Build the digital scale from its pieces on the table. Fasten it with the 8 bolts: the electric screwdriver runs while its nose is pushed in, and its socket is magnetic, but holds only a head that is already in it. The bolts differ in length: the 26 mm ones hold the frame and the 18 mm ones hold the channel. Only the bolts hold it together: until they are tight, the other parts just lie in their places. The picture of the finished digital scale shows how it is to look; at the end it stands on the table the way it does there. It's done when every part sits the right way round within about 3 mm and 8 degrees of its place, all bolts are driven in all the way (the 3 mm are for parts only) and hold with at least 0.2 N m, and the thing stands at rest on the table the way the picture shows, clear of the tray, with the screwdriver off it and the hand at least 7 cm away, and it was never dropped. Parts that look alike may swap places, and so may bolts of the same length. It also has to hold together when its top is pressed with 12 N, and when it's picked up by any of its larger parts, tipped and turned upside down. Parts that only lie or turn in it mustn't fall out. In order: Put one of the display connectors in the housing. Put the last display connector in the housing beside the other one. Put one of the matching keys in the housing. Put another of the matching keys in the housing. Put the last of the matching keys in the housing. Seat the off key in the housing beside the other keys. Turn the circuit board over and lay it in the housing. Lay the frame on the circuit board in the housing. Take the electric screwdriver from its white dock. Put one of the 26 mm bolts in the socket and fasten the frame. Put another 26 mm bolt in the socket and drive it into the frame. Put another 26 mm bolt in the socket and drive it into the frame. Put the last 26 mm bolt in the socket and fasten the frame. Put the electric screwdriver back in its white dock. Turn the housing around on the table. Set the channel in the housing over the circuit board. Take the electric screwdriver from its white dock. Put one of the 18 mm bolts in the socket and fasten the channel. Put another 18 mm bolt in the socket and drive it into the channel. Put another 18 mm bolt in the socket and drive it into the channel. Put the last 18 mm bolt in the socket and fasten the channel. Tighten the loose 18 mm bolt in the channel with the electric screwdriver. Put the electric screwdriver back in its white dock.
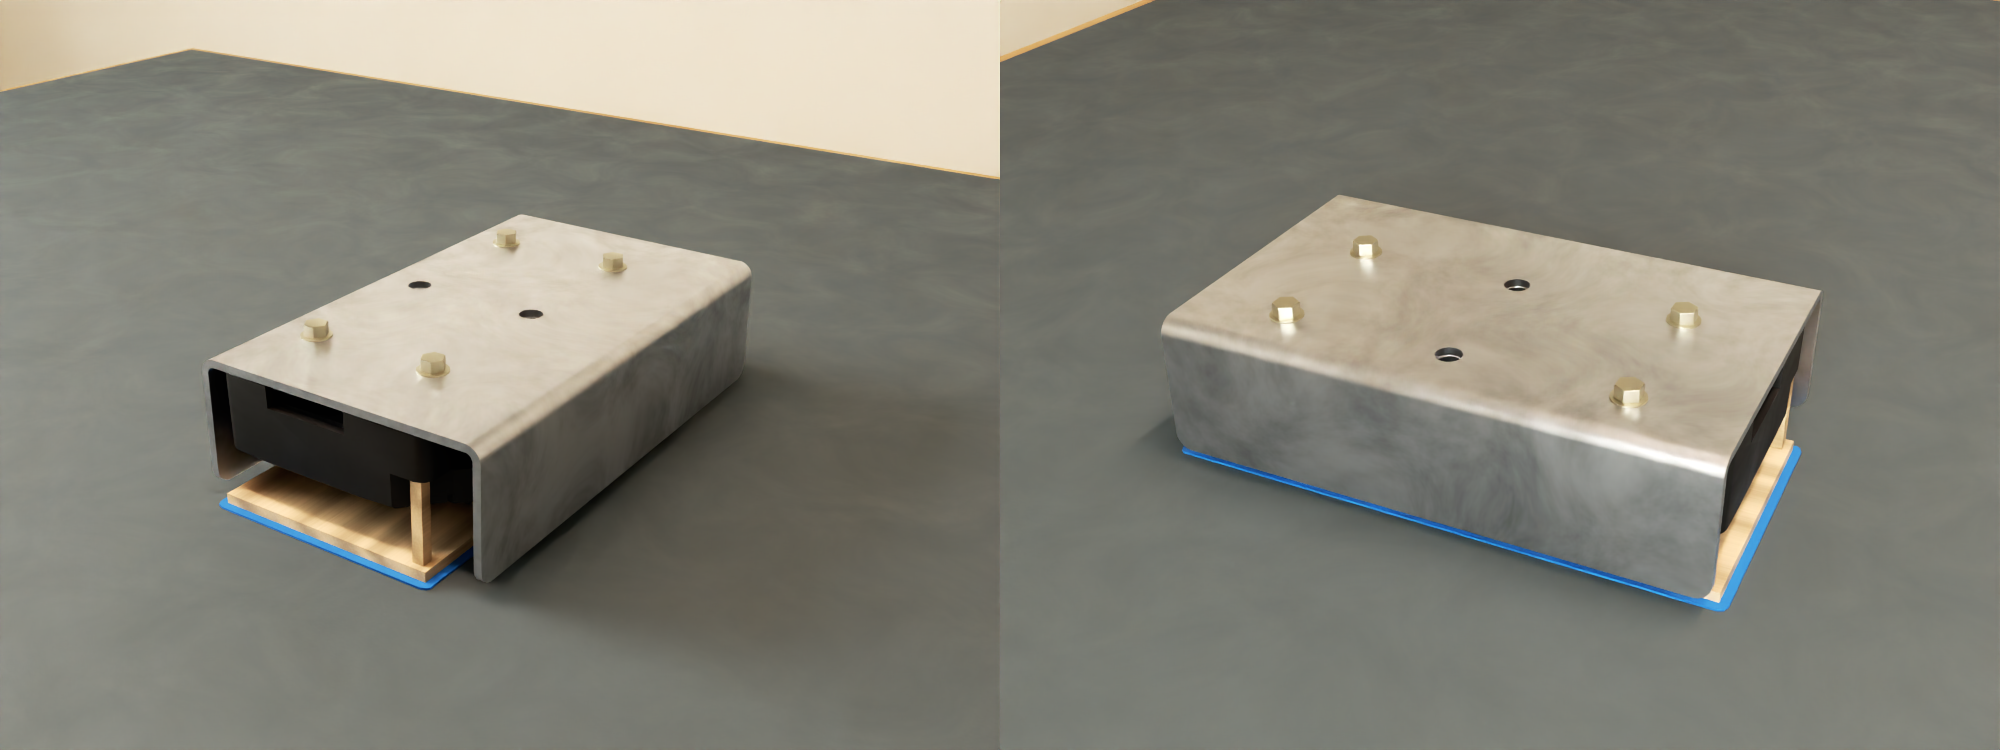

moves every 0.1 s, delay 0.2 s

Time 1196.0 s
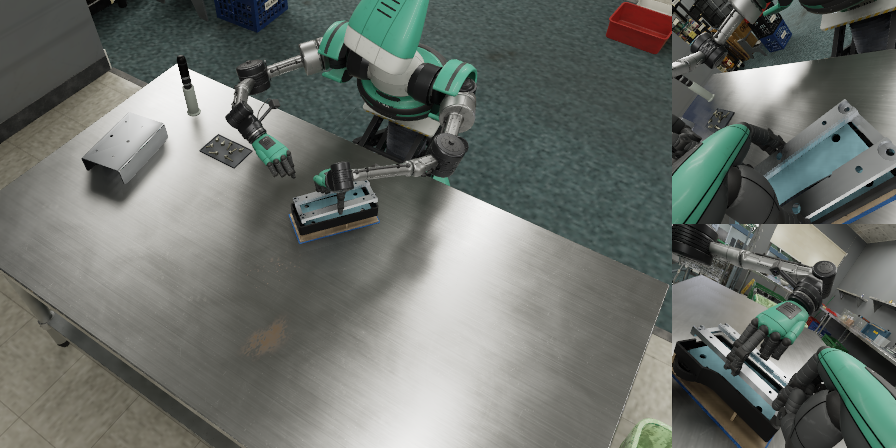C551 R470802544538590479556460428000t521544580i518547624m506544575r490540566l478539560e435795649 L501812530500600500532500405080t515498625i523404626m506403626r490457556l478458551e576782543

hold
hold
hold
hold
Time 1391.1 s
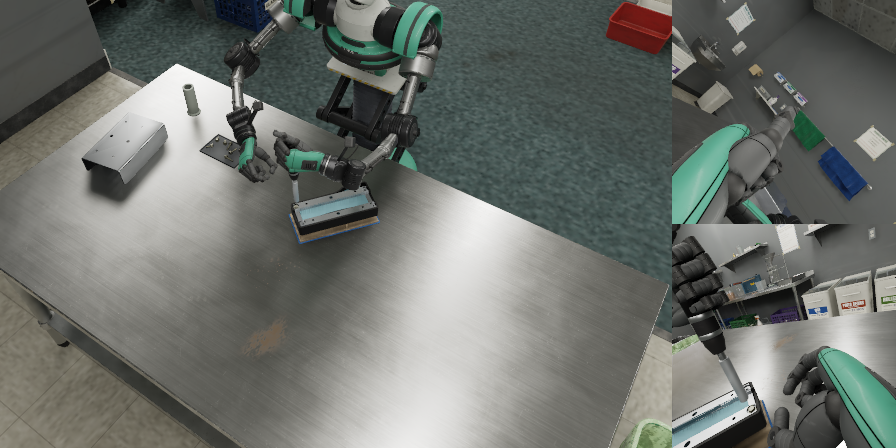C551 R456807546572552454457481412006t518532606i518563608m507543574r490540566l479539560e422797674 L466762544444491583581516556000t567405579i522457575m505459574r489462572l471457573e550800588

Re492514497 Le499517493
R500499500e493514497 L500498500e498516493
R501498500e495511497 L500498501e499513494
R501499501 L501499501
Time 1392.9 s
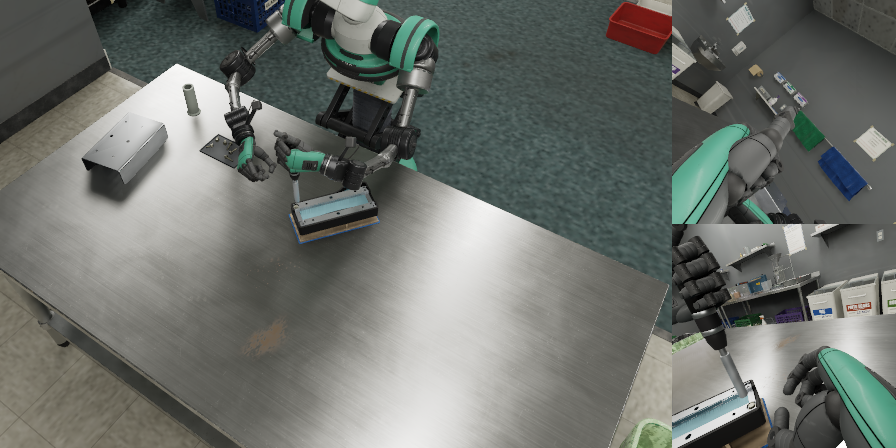C551 R454807549573554459466477409006t518532606i518563608m507543574r490540566l479539560e417804675 L467761543444490583581516556000t567405579i522457575m505459574r489462572l471457573e550808584

R483497527490475510500 L517481494
R484497527490475510500 L519478493
R484497526491475510500 L519478493
R484498525491475510500 L519479494
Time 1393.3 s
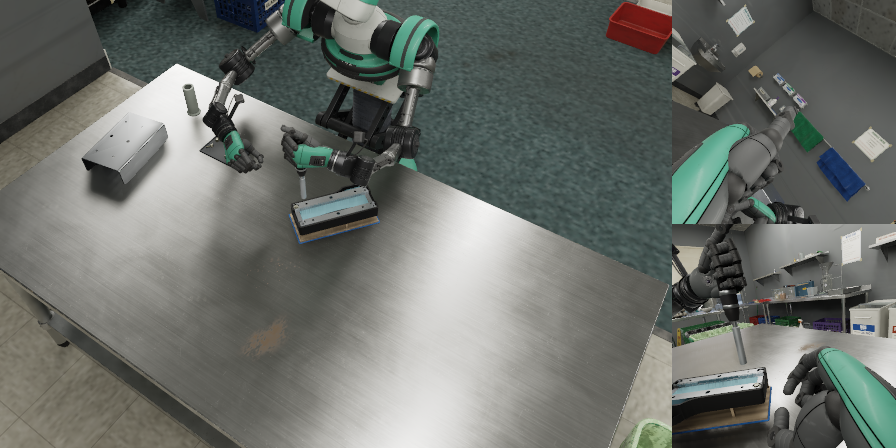C551 R446806561576561476502462408006t518532606i518563608m507543574r490540566l479539560e417805675 L474754541444490582581516557000t567405579i522457575m505459574r489462572l471457573e553804581

R484498523491475510500 L520480494
R484499521491475511500 L521481495
R485500520491475511500 L523482495
R486501520492475511500 L524483496
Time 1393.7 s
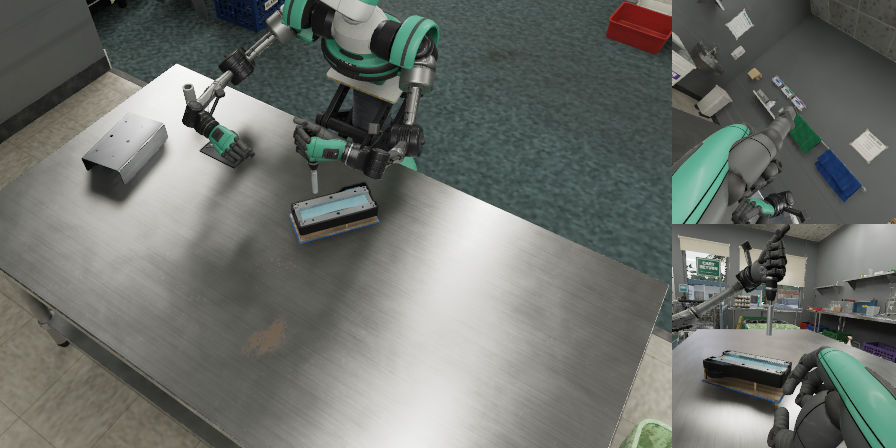C551 R438806571571570494540452422006t518532606i518563608m507543574r490540566l479539560e417799668 L482745538444491582581516557000t567405579i522457575m505459574r489462572l471457573e556800578

R487503520492475511500 L525483497
R488504518492475511500 L525484499
R488504517492475511500 L526487499
R489504515492477510500t500501500i500499499 L525489498
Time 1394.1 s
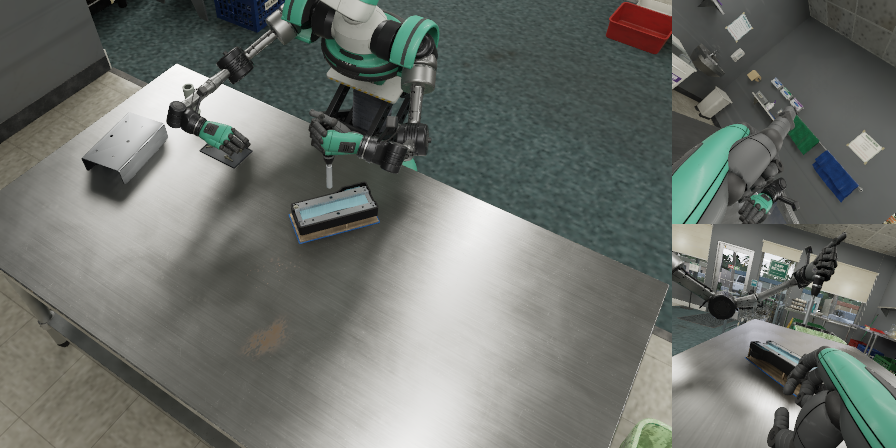C551 R432808580559580507571452449006t518532606i518563608m507543574r490540566l479539560e419790659 L493738536444490582581516557000t567405579i522457575m505459574r489462572l471457573e560797576

R492503512494481509500t500503499i500496498m500500498r500500498l500500498 L521492499
R495503509495484507500t501505498i501495498m500500497r500500497l500500497e503478489 L517493500
R495503507496486507500m500500497r500500497l501500497e500474492 L515494501
R494503507496488506500t500498502i500502502m500500502r500500502l500500502e501475493 L513495501
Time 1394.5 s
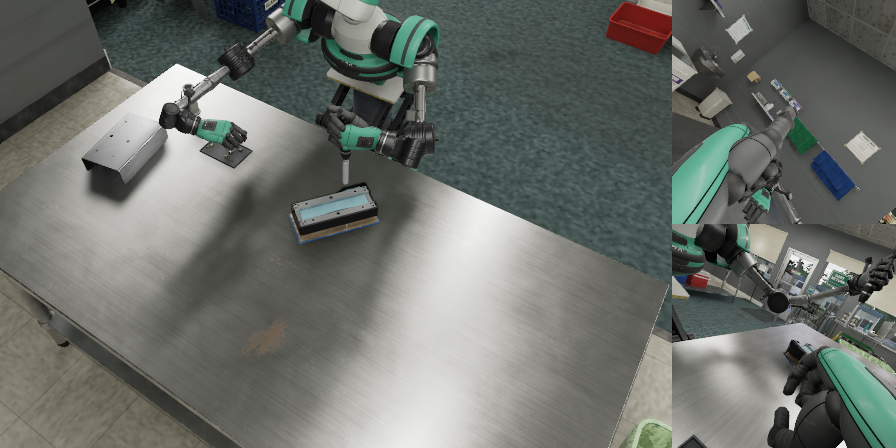C551 R427810586545588514589458480004t518533605i518560606m507543573r490540565l479539558e422780652 L503734535444490582581516557000t566405579i522457575m505459574r489462572l471457573e565796575

R495503506496489505500t499496502i499503502m500500502r500500502l500500502e504479492 L512495501
R496503505497490504500m500500502r500500502e506482491 L512496502
R496503504497491504500m500500501r500500501l500500501e507484491 L512497502
R495503504497492504500e507485493 L511497501
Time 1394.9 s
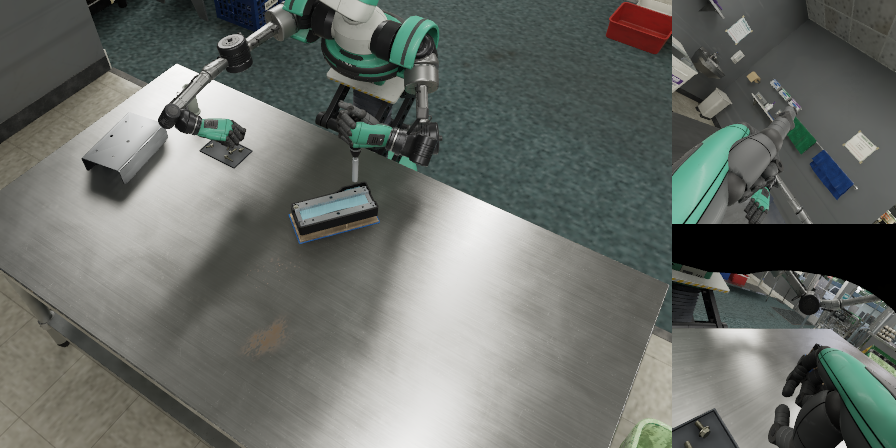C551 R424811588535592515594465499004t518533606i518561608m507543573r490540565l479539559e423771649 L508733536444490582581516557000t566405579i522457575m505459574r489462572l471457573e567796574

R495504506495488506500 L516496502
R493507509493481509500e505487497 L523497503
R491509509492477510500 L527497503
R491509508491476510500 L528498503
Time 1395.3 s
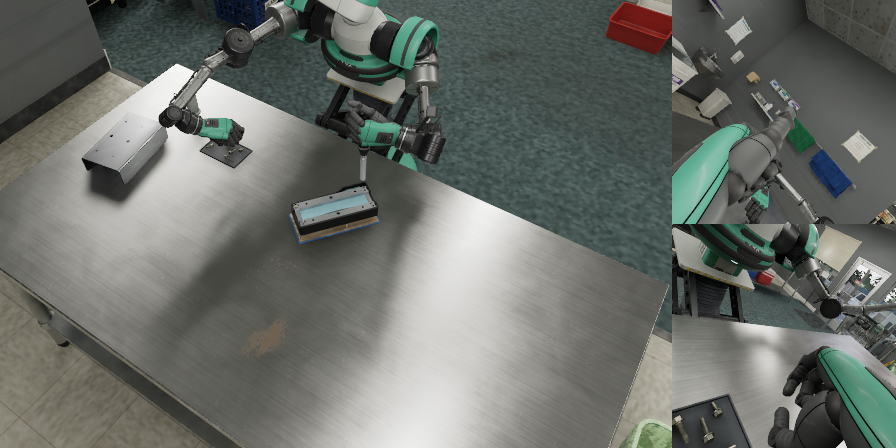C551 R421813590525596513594473518005t517532606i518561608m507543574r490540566l479539560e426765647 L515732536444490582581516557000t566405579i522457575m505459574r489462572l471457573e571796575

R492511508491476510500e491488509 L524499503
R492510507491476511500 L520498503
R493513505493481509500e490494511 L516498503
R496518503496489505500 L512499502
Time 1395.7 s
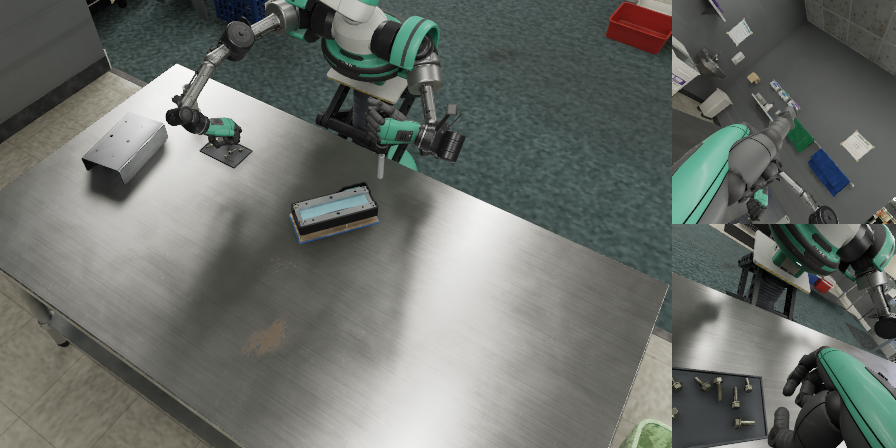C551 R417818593507600505584491554005t517532606i518561608m507543574r490540566l479539560e423759650 L526731537444490582581516557000t566405579i522457575m505459574r489462572l471457573e576796576

R498516502498495502500 L506499500
L502498500
hold
hold
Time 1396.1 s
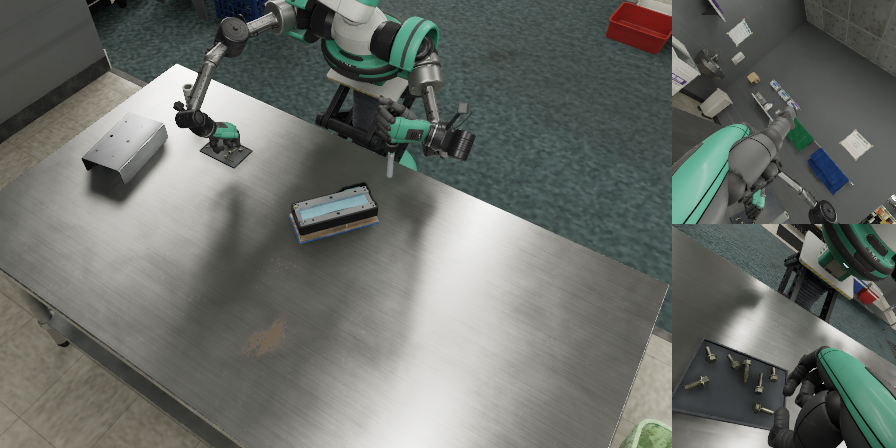C551 R415825594499600500575501566005t517532606i518561608m507543574r490540566l479539560e421760652 L530731537444490582581516557000t566405579i522457575m505459574r489462572l471457573e577797575

R501500500
hold
hold
hold
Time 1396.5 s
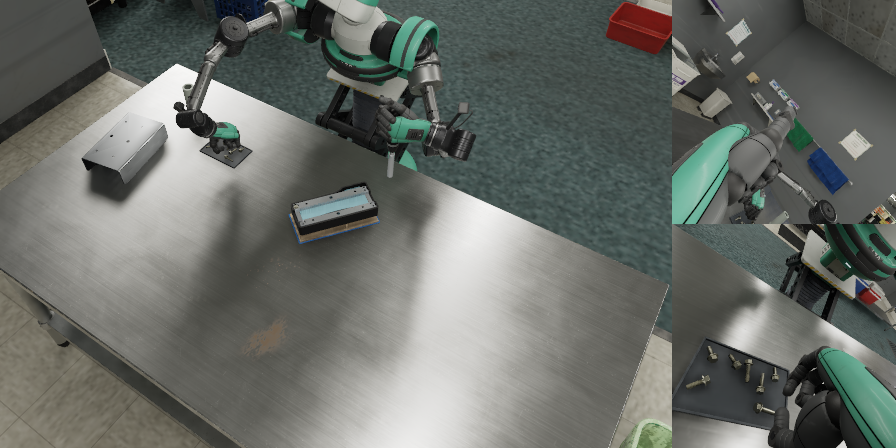C551 R415825594499600500575501566005t517532606i518561608m507543574r490540566l479539560e421760652 L530731538444490583581516556000t566405579i522457575m505459574r489462572l471457573e577797575

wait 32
R500501500
R500508500
R501515500
R501519500499500501500 L500499501
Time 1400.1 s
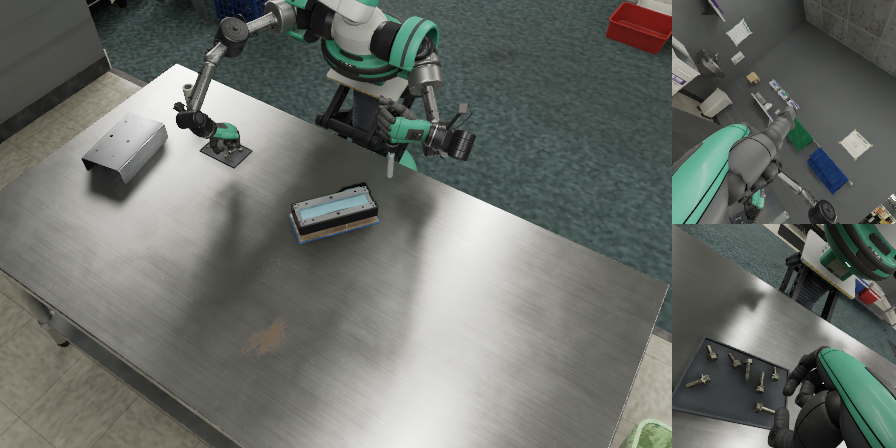C551 R415825594499600500575501566005t517532606i518561608m507543574r490540566l479539560e421761651 L530731538444490583581516556000t566405579i522457575m505459574r489462572l471457573e577796575

R501520501
R500517501
R500513501
hold
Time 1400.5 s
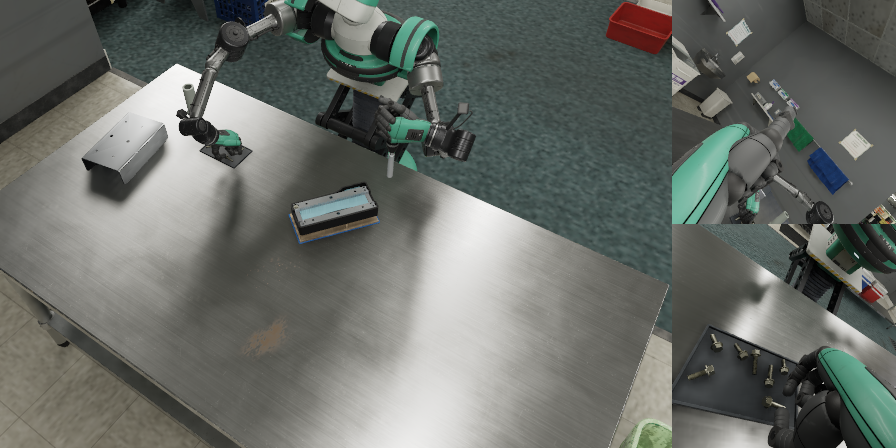C551 R415834594499600499575501566005t517532606i518561608m507543574r490540566l479539560e421765651 L530731538444490583581516556000t566405579i522457575m505459574r489462572l471457573e577797575

hold
hold
hold
hold
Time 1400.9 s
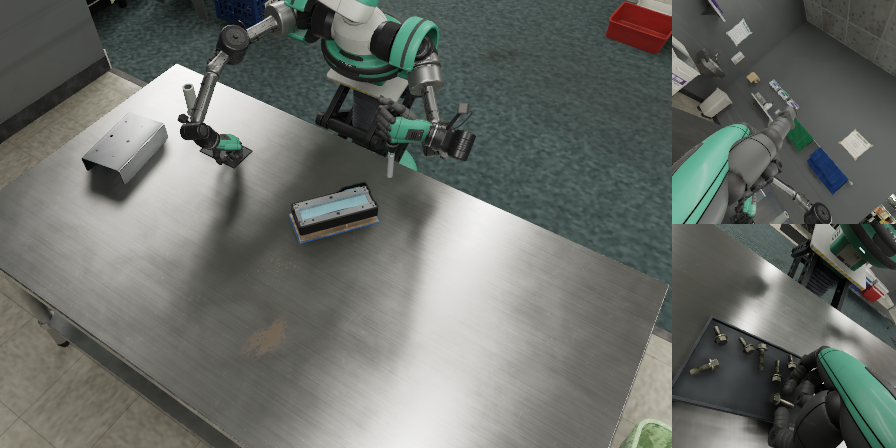C551 R415836594499600499575502566005t517532606i518561608m507543574r490540566l479539560e421766651 L530731538444490583581516556000t566405579i522457575m505459574r489462572l471457573e577797575

R500500500
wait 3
R500501500
R500502500
R500503500
R500499500
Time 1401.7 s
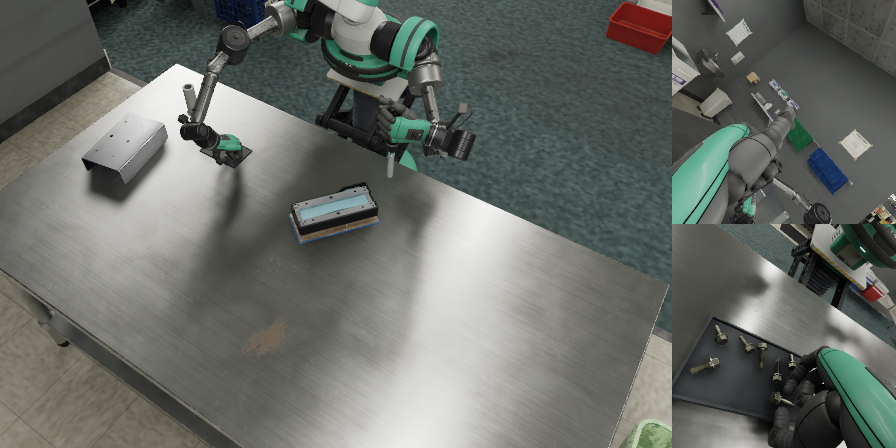C551 R415837594499600499575502566005t517532606i518561608m507543574r490540566l479539560e422767651 L530731538444490583581516556000t566405579i522457575m505459574r489462572l471457573e577797575

Rt500500501
hold
hold
hold
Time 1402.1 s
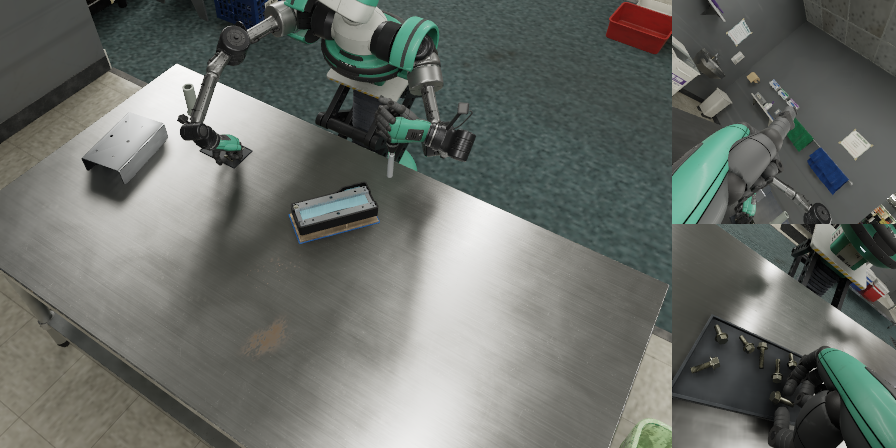C551 R415836594499600499575502566005t517532606i518561608m507543574r490540566l479539560e422767651 L530731538444490583581516556000t566405579i522457575m505459574r489462572l471457573e577797575

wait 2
R500501500i500499500
R500503500t500503499i500497499m500500499r500500499l500500499
R501505501t501506497i501494497m500500497r500500497l500500498
R501505501t501511496i502491495m500500497l501500497
R500504500t501511496i502490495m500500497r500500497
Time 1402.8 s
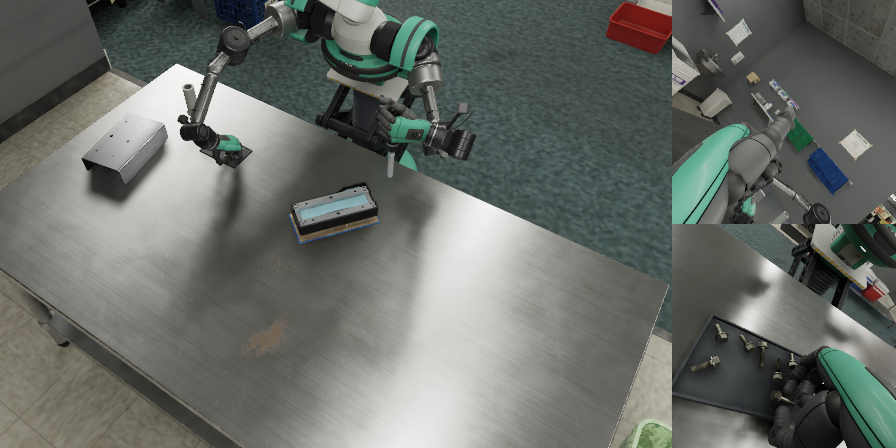C551 R415837594499600499575502566000t518536604i518558607m507543572r490540565l479539559e422767650 L530731538444490583581516556000t566405579i522457575m505459574r489462572l471457573e577797575

R500503500t501505499i501495498m500500497r500500497l501501497
Rm500500497r500500497
Rm500500497r500500497l500500498
Rt501509496i502490495m500500497r500500497l500500498
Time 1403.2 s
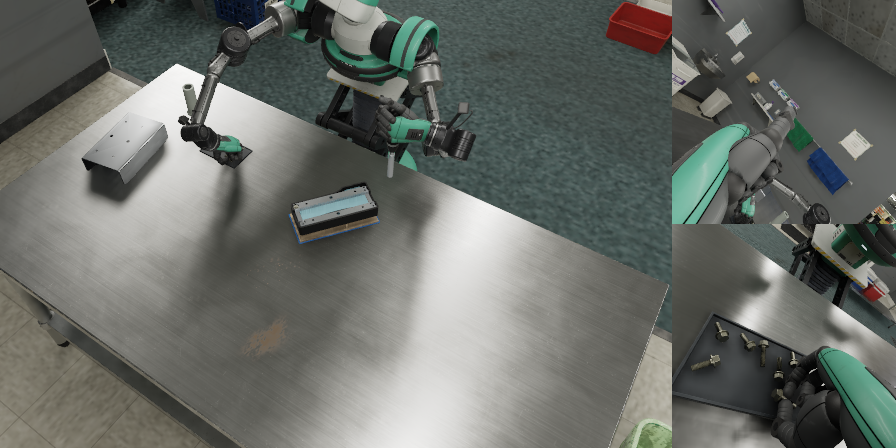C551 R415838593498600499575502566000t518540603i519556605m507543568r490540561l479540555e422768650 L530731538444490583581516556000t566405579i522457575m505459574r489462572l471457573e577797575

Rt501511495i502489494m500500497l500500498
Rt501512495i501487493m500500497r500501498l500501498
Rm500501498r500501498
Rt503512495l500501499
